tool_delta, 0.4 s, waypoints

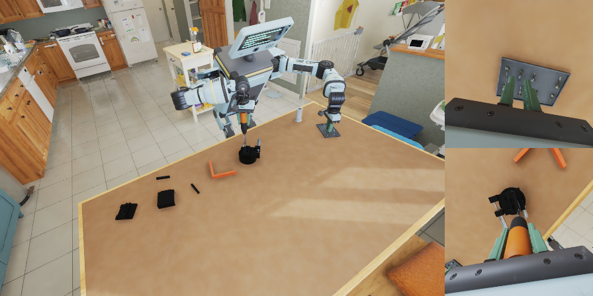R 48 627 974, 0 100 0, -96 0 26, 36. L 578 820 1114, 0 100 0, -4 0 100, 17. Base. Camera 1617, -7 63 77, 99 11 0

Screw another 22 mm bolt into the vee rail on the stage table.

R499499502501500500490 L501502508501501500496 B500501500
